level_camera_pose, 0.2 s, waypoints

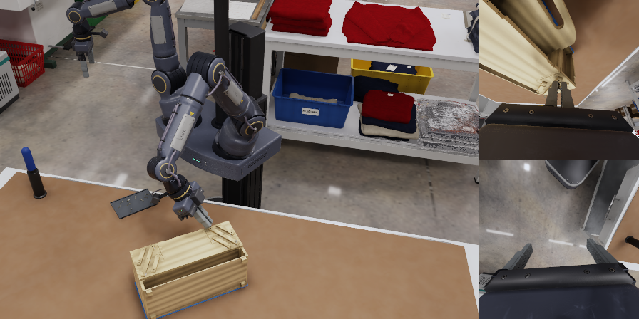R -593 874 1709, 0 100 0, 7 0 -100, 110. L -79 1011 983, 55 82 -11, 22 -2 97, 6. Base. Camera 1186, 1 62 79, 100 -2 0
R352719677500600500507500400110 L480753496555582489522498597006 B500500500

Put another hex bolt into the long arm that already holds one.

L480754496555582489522498597000
